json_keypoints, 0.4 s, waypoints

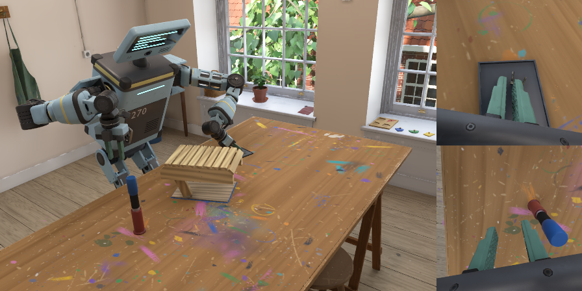R 424 -428 280, 0 0 -100, 91 41 0, 35. L 437 309 26, 37 60 -71, 85 -53 0, 10. Base. Camera 1550 -1178 868, -59 70 -40, 78 63 -6
{"right": {"points": [424.2, -428.1, 399.6, 399.0, -439.2, 279.6, 449.1, -416.6, 279.6]}, "left": {"points": [392.8, 236.3, 110.4, 450.2, 300.9, 25.7, 424.6, 316.7, 25.8]}, "base": [0.0, 0.0, 0.000]}

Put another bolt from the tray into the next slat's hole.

{"right": {"points": [424.5, -428.2, 399.6, 399.2, -439.4, 279.6, 449.4, -416.8, 279.6]}, "left": {"points": [391.3, 236.5, 103.5, 449.1, 300.7, 18.8, 423.7, 316.7, 18.9]}, "base": [0.2, 0.1, 0.000]}
